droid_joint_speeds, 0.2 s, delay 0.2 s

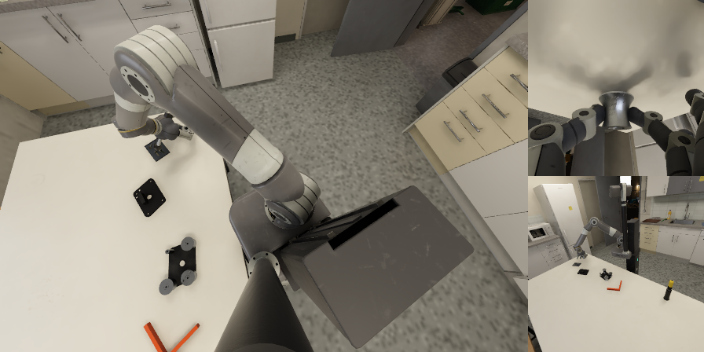R joints -26 46 10 94 -72 64 28, 639 196 46, 32 -47 -82, 89 46 8, 26, tips 0 -25 175, 30 97 175, 0 24 177, -30 99 175. Torso joints 681. Base. Head -30 68. Camera -11 129 764, 32 -19 -93, -50 -87 0

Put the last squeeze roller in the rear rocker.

[0.81, -0.10, 0.39, 0.12, 1.30, -0.67, -1.21, 0.93, 0.000, 0.000, 0.000, 0.000, 0.000, 0.000, 0.000, 0.000, 0.000, 0.000, 0.000, 0.000, -0.001, 0.000, 0.000, 0.00, 0.00, 0.00]
